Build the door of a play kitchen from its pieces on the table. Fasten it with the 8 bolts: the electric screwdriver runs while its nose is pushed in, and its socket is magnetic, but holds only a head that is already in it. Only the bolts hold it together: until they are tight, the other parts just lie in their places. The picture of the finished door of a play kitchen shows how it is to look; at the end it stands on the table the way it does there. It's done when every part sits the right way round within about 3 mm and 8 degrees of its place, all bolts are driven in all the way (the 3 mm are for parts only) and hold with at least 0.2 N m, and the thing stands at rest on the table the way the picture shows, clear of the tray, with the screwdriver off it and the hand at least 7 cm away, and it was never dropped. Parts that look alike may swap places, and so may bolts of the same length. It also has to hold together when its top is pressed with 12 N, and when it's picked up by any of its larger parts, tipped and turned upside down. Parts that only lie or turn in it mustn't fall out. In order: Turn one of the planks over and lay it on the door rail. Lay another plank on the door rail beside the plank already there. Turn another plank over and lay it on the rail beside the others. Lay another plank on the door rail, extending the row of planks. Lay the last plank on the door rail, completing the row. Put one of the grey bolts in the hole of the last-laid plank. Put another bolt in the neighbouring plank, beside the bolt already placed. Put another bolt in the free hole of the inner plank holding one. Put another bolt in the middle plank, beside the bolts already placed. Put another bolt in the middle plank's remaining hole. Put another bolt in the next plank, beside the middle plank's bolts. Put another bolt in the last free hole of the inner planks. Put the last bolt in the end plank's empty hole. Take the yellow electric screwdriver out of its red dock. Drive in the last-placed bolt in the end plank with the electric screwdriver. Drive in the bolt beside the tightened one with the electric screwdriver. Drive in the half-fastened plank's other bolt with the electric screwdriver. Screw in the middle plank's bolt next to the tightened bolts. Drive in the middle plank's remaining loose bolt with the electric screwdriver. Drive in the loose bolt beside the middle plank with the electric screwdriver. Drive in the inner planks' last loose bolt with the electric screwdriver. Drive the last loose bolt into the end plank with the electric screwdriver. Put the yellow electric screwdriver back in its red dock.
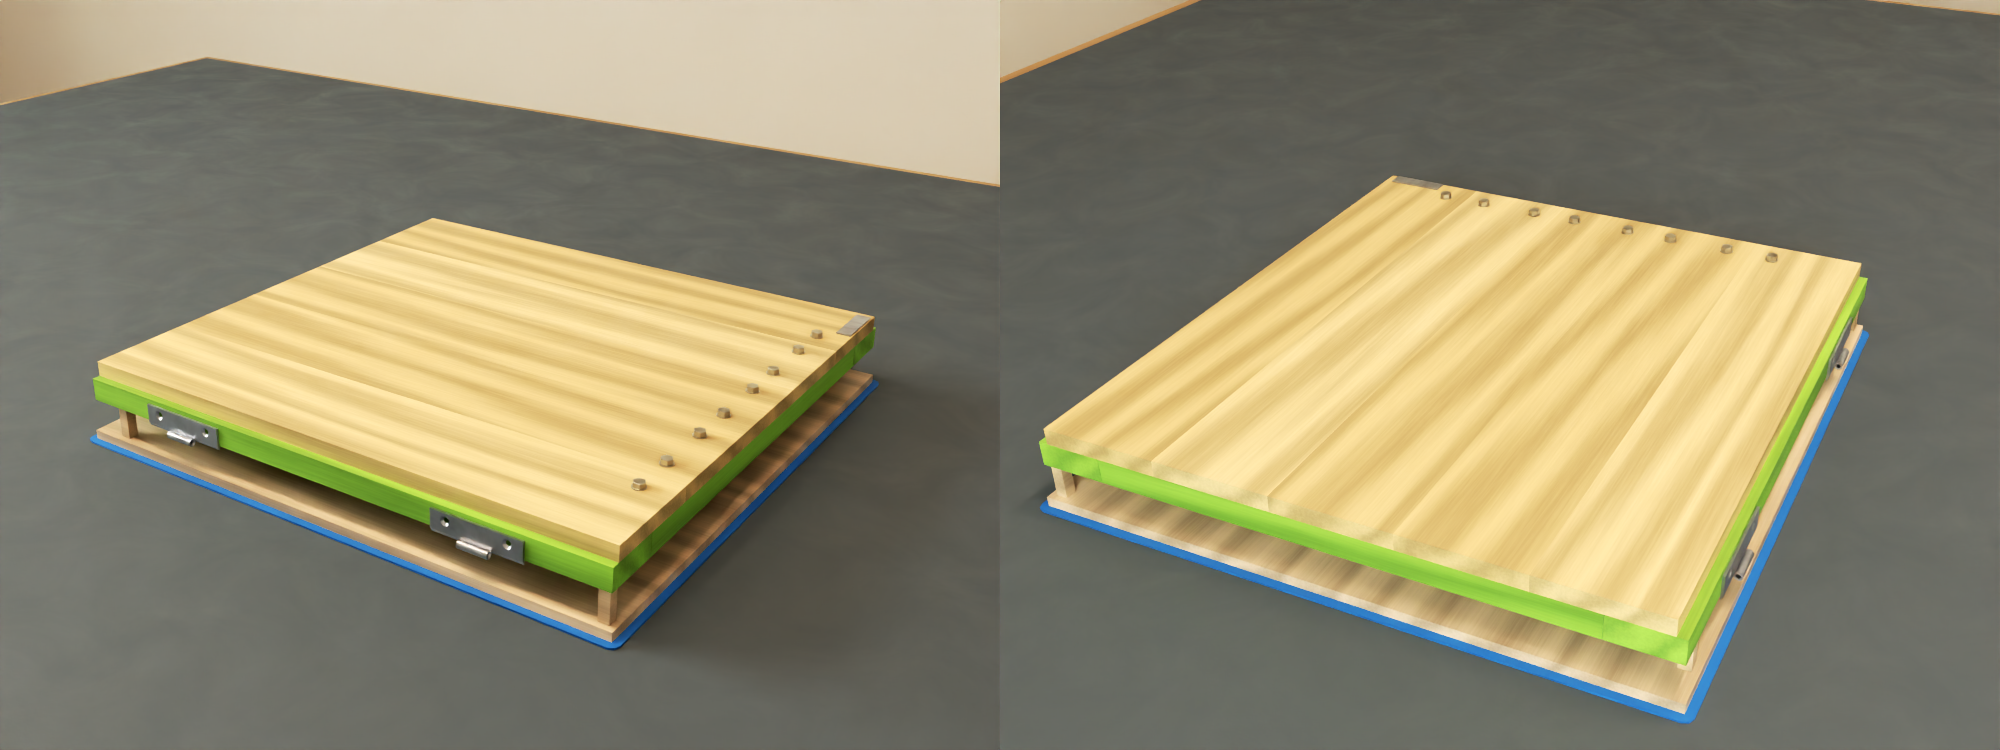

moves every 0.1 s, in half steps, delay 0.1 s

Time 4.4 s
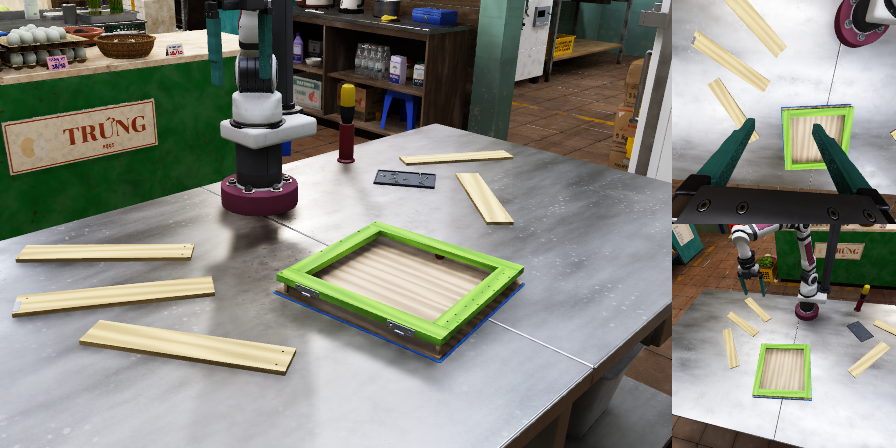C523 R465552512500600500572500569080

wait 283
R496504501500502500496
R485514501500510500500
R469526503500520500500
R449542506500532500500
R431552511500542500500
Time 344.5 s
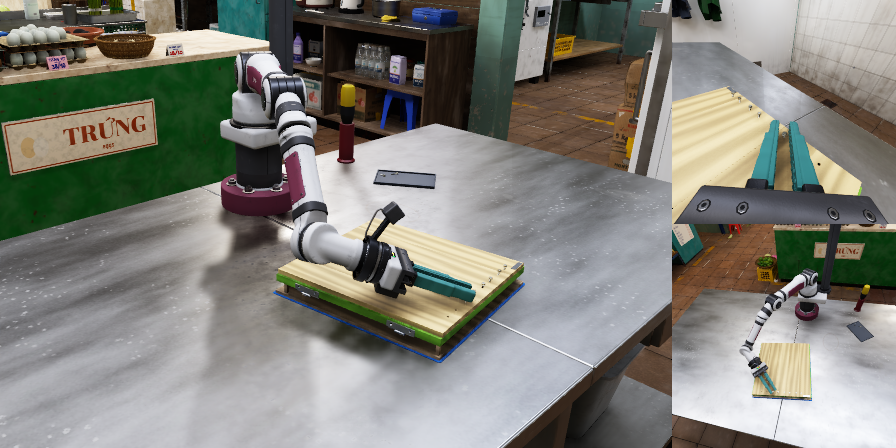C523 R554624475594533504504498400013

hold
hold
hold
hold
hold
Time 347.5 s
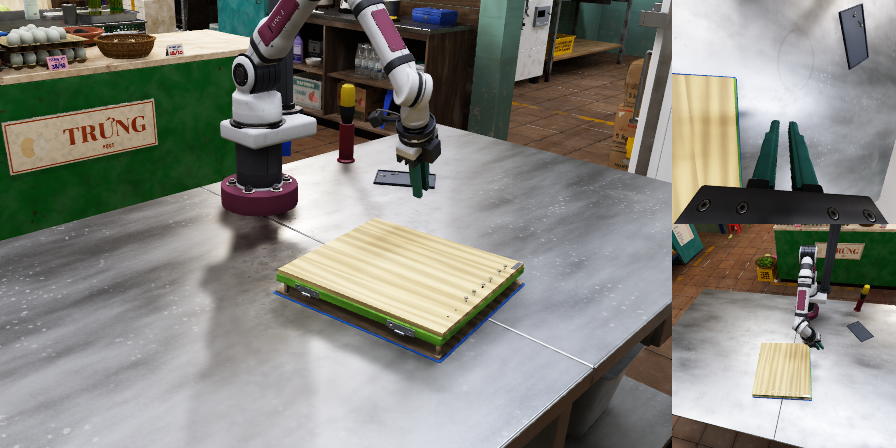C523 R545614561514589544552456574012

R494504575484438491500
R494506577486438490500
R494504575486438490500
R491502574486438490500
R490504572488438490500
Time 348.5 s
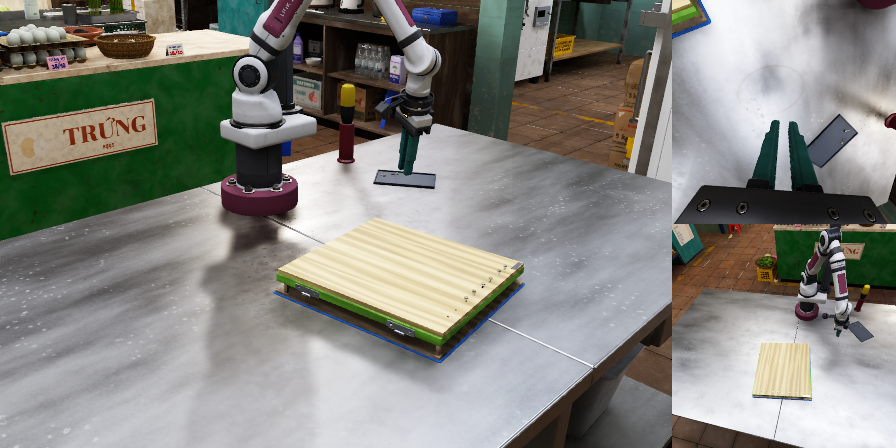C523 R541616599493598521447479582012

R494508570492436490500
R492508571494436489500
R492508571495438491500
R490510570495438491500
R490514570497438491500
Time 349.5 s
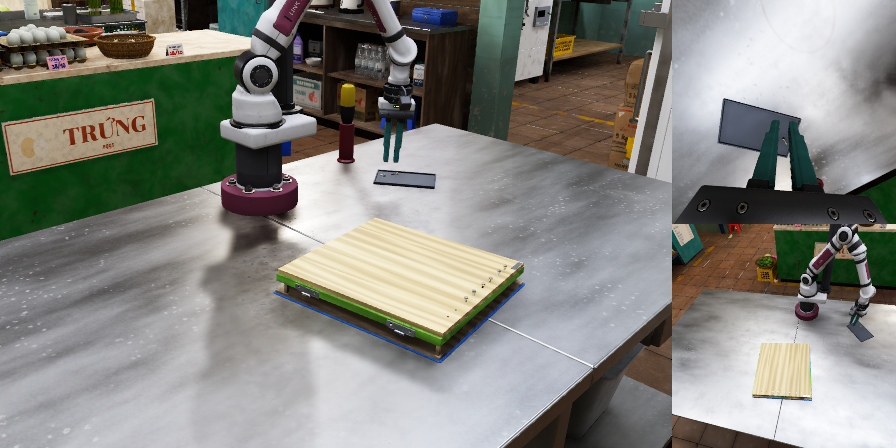C523 R536623635497600502401497487012

R495542562500442494500
R495546551500452494500
R497542533500472496500
R500532517502488499500
R500518506502496499500
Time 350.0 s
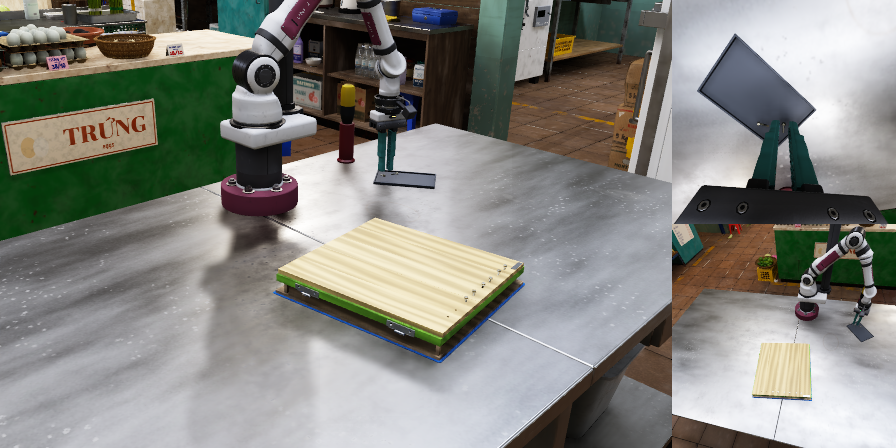C523 R535634645500600499411500454012

hold
hold
hold
hold
hold
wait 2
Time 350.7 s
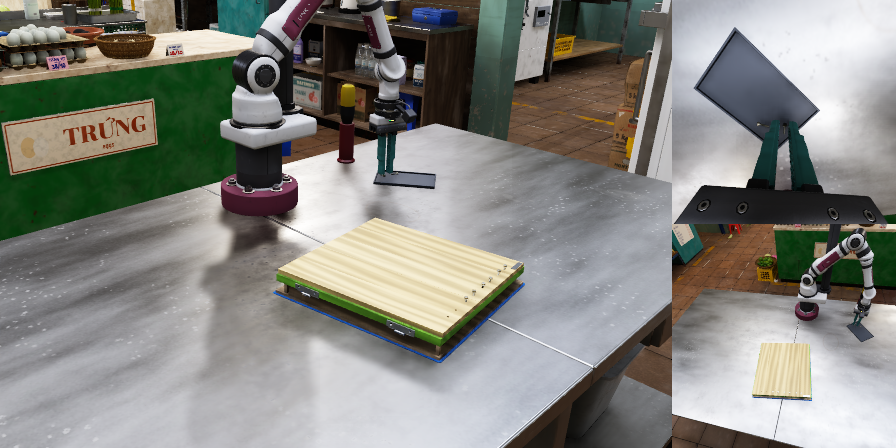C523 R535634646501600500411501454012

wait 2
R500502500
R502506499
R502510499
R499510498
R499510498498500501500
R500508500
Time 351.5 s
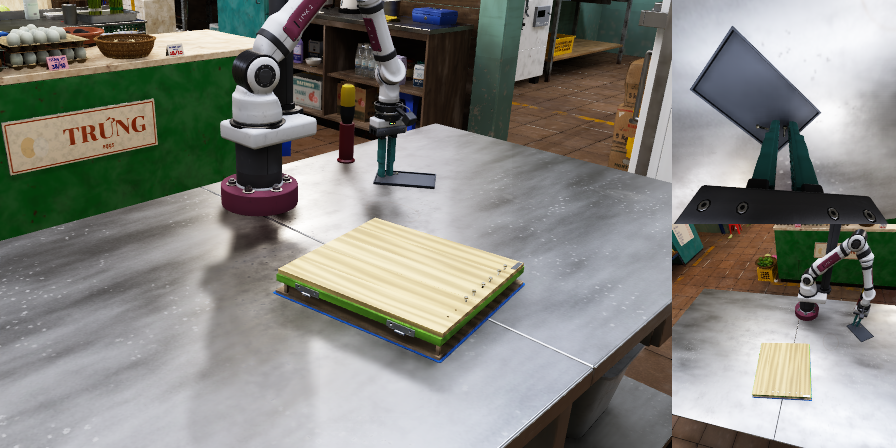C523 R535637645501600500411501454012

R501506502
hold
R500504500500500500488
hold
hold
hold
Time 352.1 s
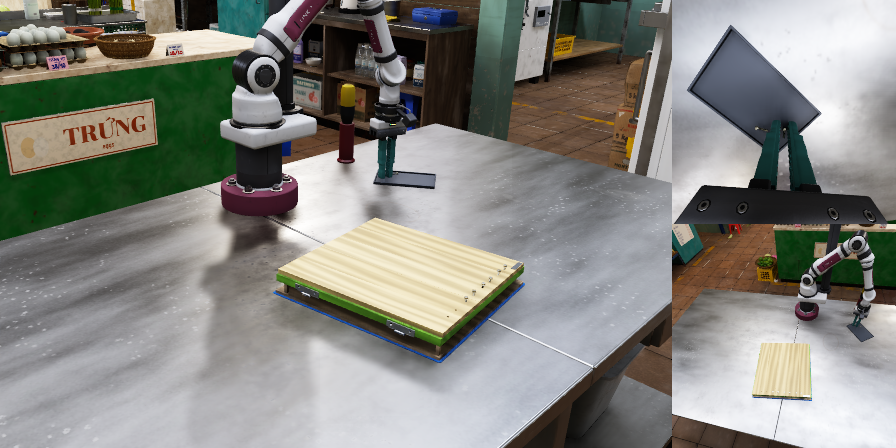C523 R535637645500600499411500454006

hold
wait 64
R499498498
R500484494
R501468480500502500500
R504458454500504500500
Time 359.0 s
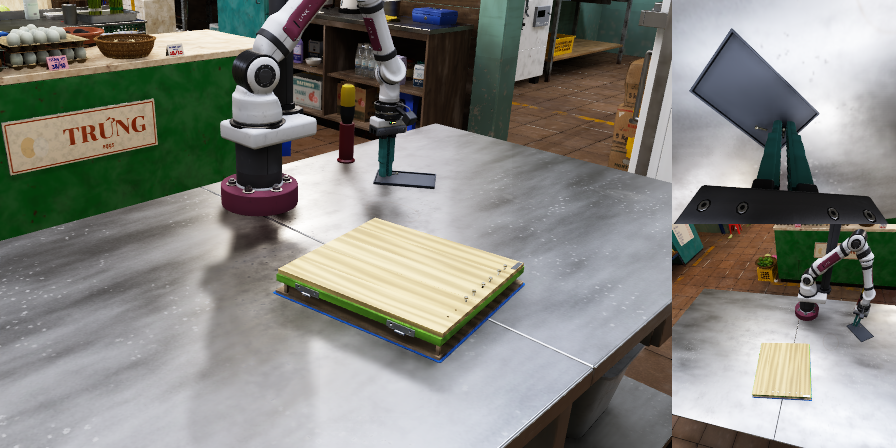C523 R535634644501600499411500454006

R504458426500506500500
R505462409500508500500
R504470401497508499500
R506476395496508500500
R508480395494510500500
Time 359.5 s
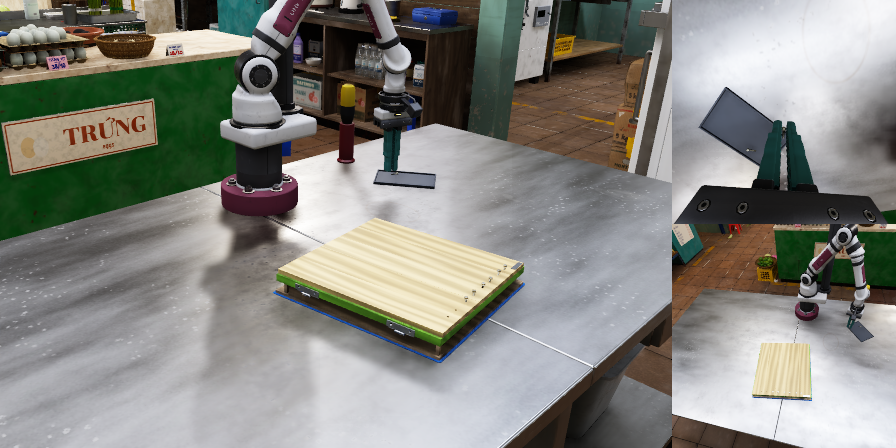C523 R537625621502600501408502460006

R507486393493510498500
R507488393490508497500
R506486391490508497500
R508484388490510497500
R509482386489510498500
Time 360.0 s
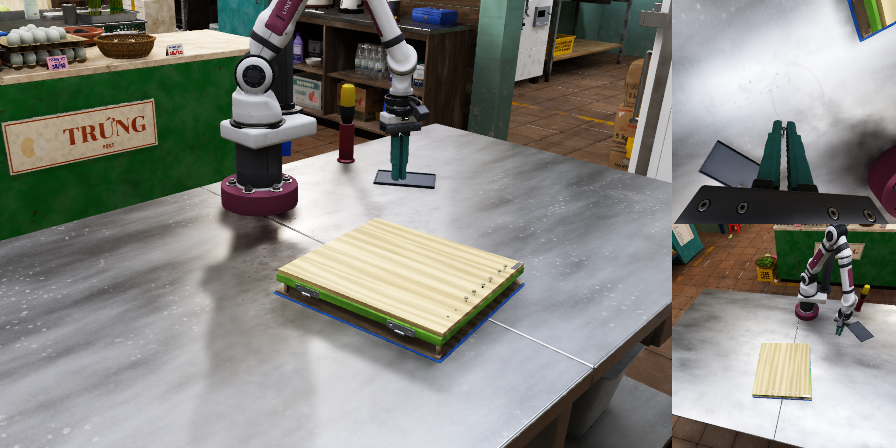C523 R539621593504600496405502468006

R507484386487510499500
R505488387486510497500
R506490389483510495500
R506492391482508496500
R508492390482508496500
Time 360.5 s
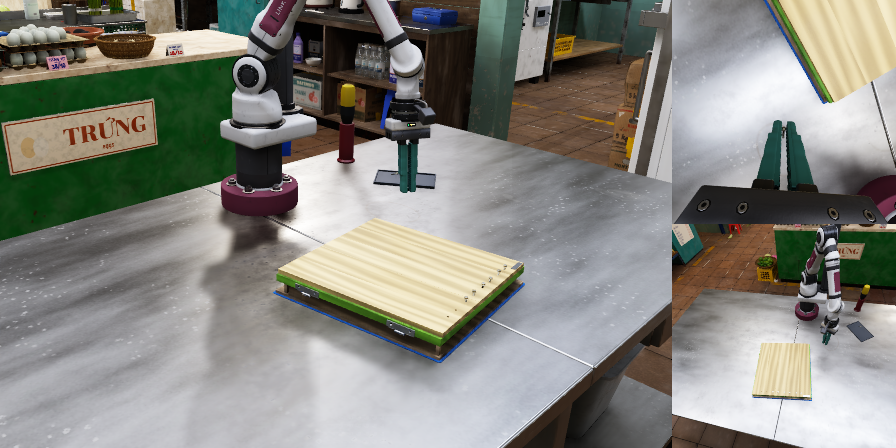C523 R540618565506599486403502476006

R508492390479510495500
R509490392477510496500
R509490392475510496500
R506490391475510495500
R508492388472510493500
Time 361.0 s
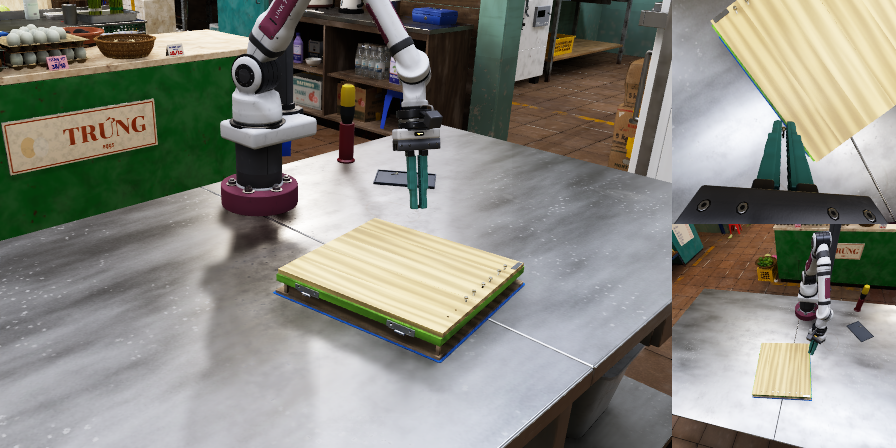C523 R542616537508595468401503484006

R508494388470510494500
R508492390467510497500
R509492392464512496500
R511494391464512494500
R513496393462510495500
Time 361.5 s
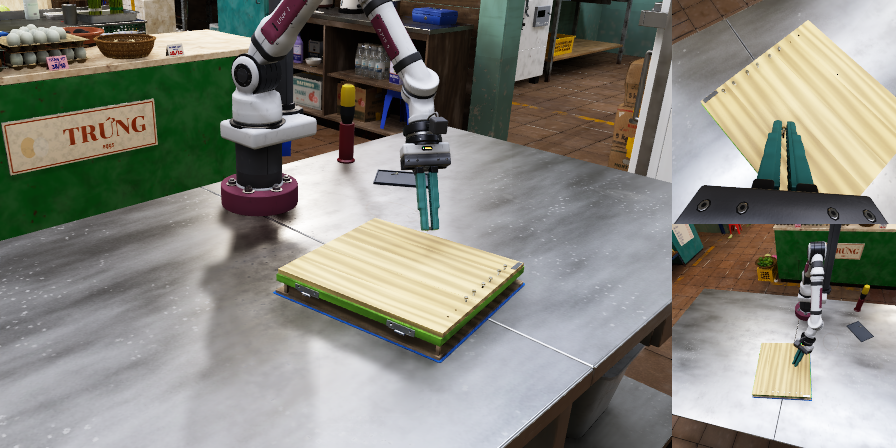C523 R544615509507583444400503493006

R513496397461510498500
R513496403459510498500
R510498407458508496500
R509502409458508496500
R507506414461508498500
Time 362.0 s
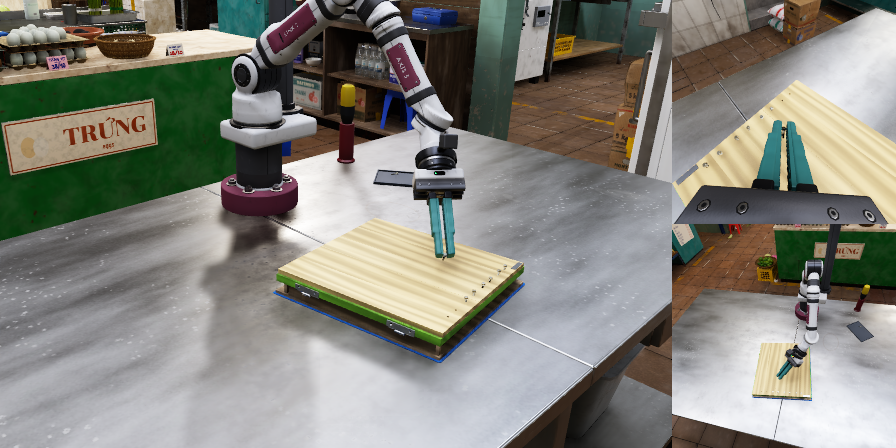C523 R546615484502560420400503501006

R507510421461508499500
R508518429464506501500
R507526444468504499500
R506528464478502499500
R504526482489500500500
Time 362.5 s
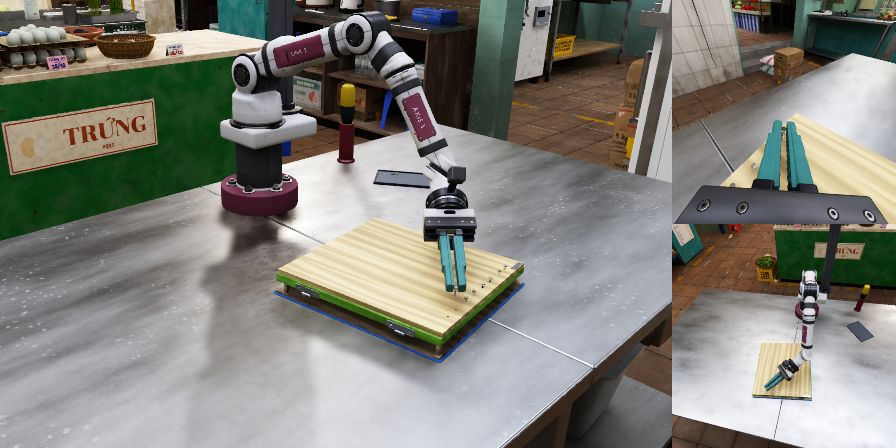C523 R547620467496536407400504506006

R502516495496500500500
hold
hold
R500500500
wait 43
R499502498
R499504498
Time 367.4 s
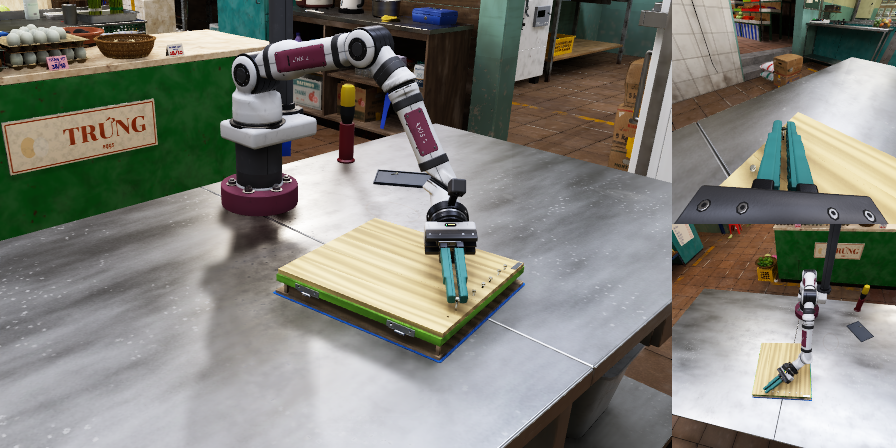C523 R548622466496534406400504505006

R499506498
hold
R500504500
R500504500
R500506500
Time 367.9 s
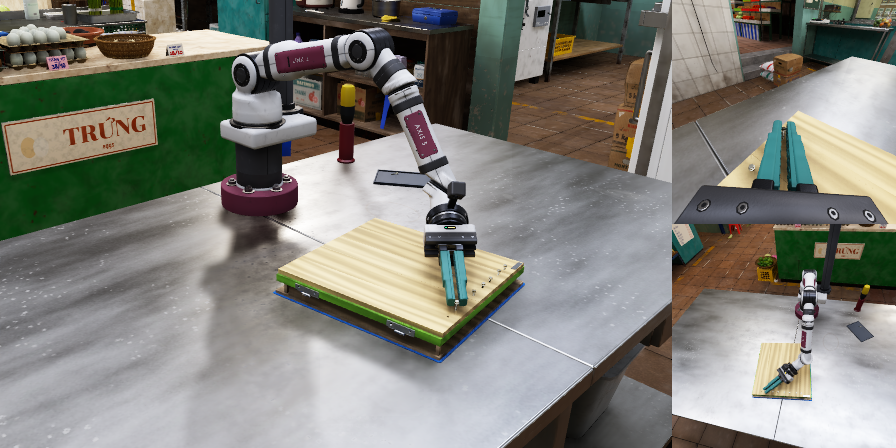C523 R548623466496534406400504505006

R500506500
hold
R500502500
hold
hold
